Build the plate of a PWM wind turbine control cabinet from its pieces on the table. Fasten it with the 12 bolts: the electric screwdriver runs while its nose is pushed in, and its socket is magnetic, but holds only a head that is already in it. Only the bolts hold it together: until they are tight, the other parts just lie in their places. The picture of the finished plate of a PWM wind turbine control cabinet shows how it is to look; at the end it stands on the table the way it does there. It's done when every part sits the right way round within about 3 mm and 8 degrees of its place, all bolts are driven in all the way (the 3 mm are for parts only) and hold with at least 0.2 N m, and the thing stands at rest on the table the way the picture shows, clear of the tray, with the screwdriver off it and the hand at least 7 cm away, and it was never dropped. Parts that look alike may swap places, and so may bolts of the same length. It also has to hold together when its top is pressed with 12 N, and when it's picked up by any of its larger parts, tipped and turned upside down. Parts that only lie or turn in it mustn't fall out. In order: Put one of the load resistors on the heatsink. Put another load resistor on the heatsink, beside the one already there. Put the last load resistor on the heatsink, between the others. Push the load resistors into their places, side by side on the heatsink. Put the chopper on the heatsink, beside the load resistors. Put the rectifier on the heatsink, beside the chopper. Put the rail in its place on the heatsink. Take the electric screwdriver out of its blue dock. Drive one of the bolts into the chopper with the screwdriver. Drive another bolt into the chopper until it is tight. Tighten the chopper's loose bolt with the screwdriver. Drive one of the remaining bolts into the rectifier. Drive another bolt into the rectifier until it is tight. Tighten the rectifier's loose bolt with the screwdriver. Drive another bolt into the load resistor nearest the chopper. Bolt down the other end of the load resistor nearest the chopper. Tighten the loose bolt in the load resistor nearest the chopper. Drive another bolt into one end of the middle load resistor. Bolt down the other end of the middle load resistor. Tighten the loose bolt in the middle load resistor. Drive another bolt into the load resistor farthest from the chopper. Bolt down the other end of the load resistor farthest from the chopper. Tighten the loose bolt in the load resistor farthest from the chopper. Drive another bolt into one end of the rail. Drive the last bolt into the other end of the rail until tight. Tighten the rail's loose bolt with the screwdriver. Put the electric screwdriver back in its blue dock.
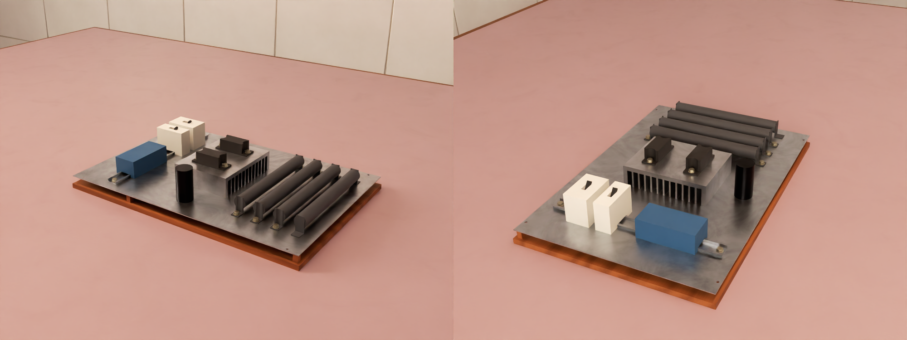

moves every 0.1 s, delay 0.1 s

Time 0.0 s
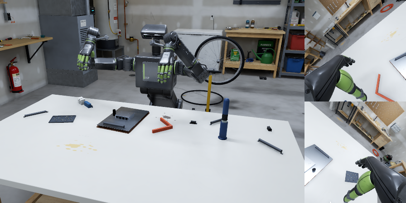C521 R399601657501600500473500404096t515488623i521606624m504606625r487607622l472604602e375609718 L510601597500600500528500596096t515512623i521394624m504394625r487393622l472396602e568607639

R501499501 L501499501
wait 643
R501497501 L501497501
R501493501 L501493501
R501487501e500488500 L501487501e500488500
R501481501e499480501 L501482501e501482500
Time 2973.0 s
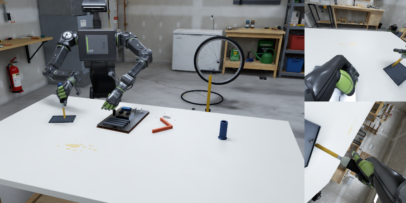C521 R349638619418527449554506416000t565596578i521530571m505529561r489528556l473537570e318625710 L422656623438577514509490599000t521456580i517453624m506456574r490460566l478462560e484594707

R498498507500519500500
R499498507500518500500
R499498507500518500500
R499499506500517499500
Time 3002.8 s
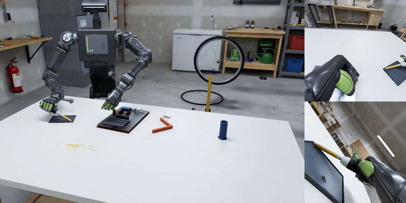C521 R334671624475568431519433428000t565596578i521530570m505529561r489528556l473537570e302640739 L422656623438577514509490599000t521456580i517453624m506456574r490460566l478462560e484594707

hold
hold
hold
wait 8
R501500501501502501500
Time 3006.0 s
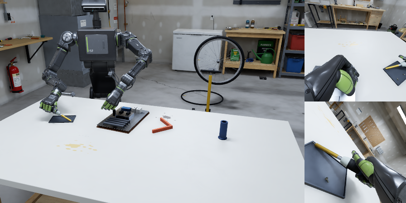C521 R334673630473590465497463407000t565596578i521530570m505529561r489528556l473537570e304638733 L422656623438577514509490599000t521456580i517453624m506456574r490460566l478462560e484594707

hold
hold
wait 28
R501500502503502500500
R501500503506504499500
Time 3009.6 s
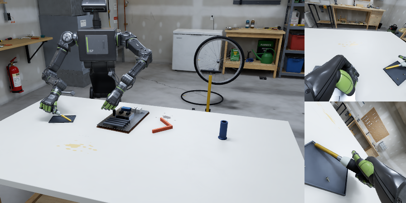C521 R334674631474593475491472404000t565596578i521530570m505529561r489528556l473537570e305637730 L422656623438577514509490599000t521456580i517453624m506456574r490460566l478462560e484594707

R501498503506504499500
R501498504504503500500
R500498504503502500500
R500498503503502500500
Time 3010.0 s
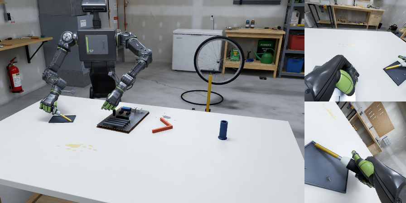C521 R334674633475596484487481403000t565596578i521530570m505529561r489528556l473537570e307636728 L422656623438577514509490599000t521456580i517453624m506456574r490460566l478462560e484594707

R500498501503502500500
R501499499502502500500
R500499500503502499500
R501499502505503499500
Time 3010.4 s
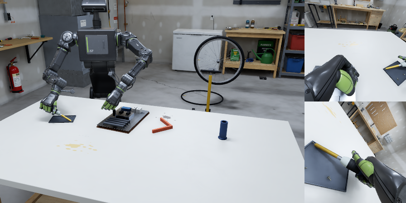C521 R334674633476596489484484403000t565596578i521530570m505529561r489528556l473537570e308636726 L422656623438577514509490599000t521456580i517453624m506456574r490460566l478462560e484594707

R501499502506504499500
R502498503507504498500
R501498503508505498500
R501498503508505499500
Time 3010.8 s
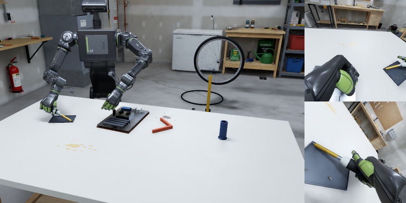C521 R335674634479598498480493402000t565596578i521530570m505529561r489528556l473537570e310635724 L422656623438577514509490599000t521456580i517453624m506456574r490460566l478462560e484594707

R500498502505503500500
hold
R500499501
hold
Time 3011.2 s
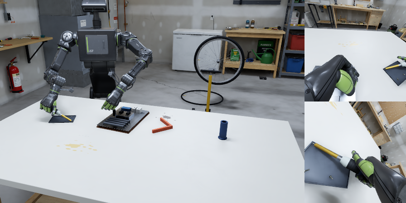C521 R335674635480598506476501403000t565596578i521530570m505529561r489528556l473537570e312634722 L422656623438577514509490599000t521456580i517453624m506456574r490460566l478462560e484594707

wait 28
R500497501
R500495502500501500500
R499494503
R498494503
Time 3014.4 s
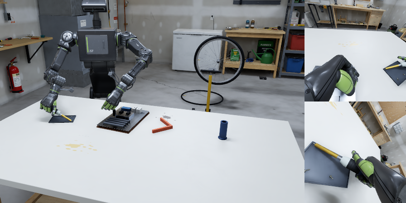C521 R335673635480598506476501403000t565596578i521530570m505529561r489528556l473537570e312634722 L422656623438577514509490599000t521456580i517453624m506456574r490460566l478462560e484594707

R496493503
R493490503
R494491503
hold
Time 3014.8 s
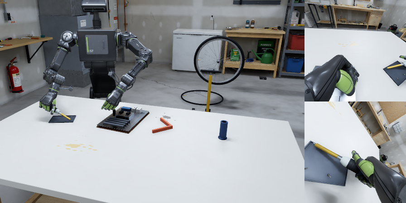C521 R334671636480598506476501403000t565596578i521530570m505529561r489528556l473537570e310634722 L422656623438577514509490599000t521456580i517453624m506456574r490460566l478462560e484594707

hold
hold
hold
R500497501
hold
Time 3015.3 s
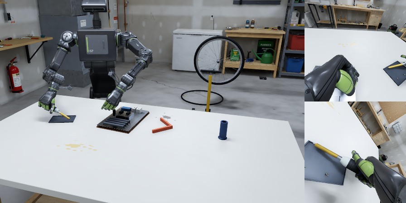C521 R333670637480598506475501403000t565596578i521530570m505529561r489528556l473537570e310634722 L422656622438577514509490599000t521456580i517453624m506456574r490460566l478462560e484594707

hold
hold
hold
hold
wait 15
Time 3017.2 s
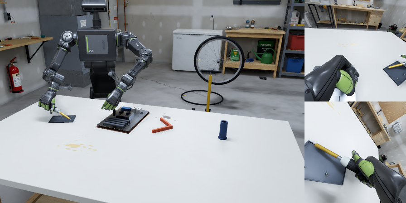C521 R333670637480598506475501403000t565596578i521530570m505529561r489528556l473537570e310634722 L422656623438577514509490599000t521456580i517453624m506456574r490460566l478462560e484594707

hold
hold
hold
hold
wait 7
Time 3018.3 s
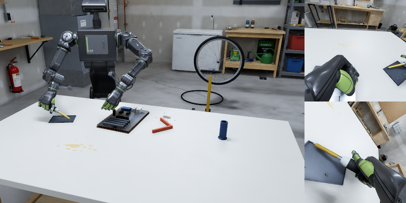C521 R333670637480598506475501403000t565596578i521530570m505529561r489528556l473537570e310634722 L422656623438577514509490599000t521456580i517453624m506456574r490460566l478462560e484594707

hold
hold
hold
hold
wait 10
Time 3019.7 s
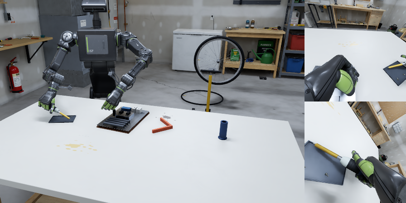C521 R333670637480598506475501403000t565596578i521530570m505529561r489528556l473537570e310634722 L422656623438577514509490599000t521456580i517453624m506456574r490460566l478462560e484594707

hold
hold
hold
hold
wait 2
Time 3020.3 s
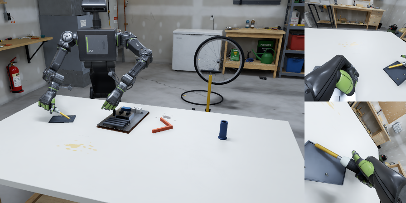C521 R333670637480598506475501403000t565596578i521530570m505529561r489528556l473537570e310634722 L422656623438577514509490599000t521456580i517453624m506456574r490460566l478462560e484594707

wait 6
R499493499499499501500
R498484495499497504500
R497476490498494507500
R497473485497491510500
